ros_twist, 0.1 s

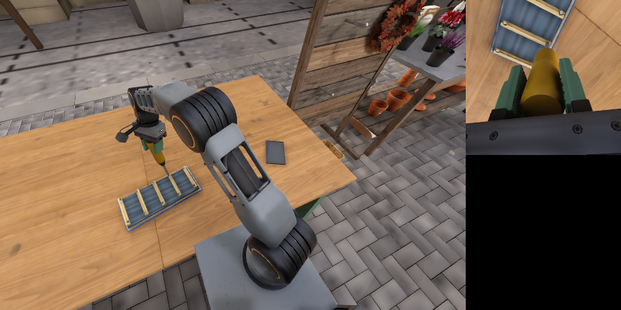R 537 235 230, -19 18 -96, 70 72 0, 36. Base. Camera 9 138 773, 56 -23 -79, -38 -92 0

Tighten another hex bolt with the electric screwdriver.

twist: {linear: {x: 0.002, y: 0.007, z: -0.007}, angular: {x: 0.00, y: 0.00, z: 0.00}}
gripper: {position: 0.026}
cmd_vel: {linear: {x: 0.000, y: 0.000}, angular: {z: 0.00}}
